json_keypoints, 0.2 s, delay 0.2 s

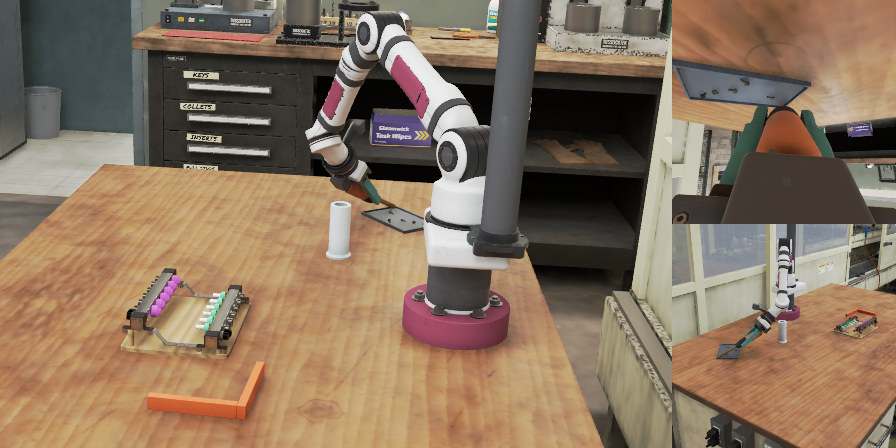R 153 -524 57, -37 -66 -65, 83 -55 9, 32. Camera 150 1472 652, 3 -95 -31, -100 -5 5
{"arm": {"points": [198.2, -444.6, 135.3, 131.8, -509.5, 54.9, 175.1, -538.5, 59.6]}}

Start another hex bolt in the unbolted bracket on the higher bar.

{"arm": {"points": [184.6, -436.5, 131.8, 147.7, -519.6, 52.8, 159.1, -532.2, 63.2]}}
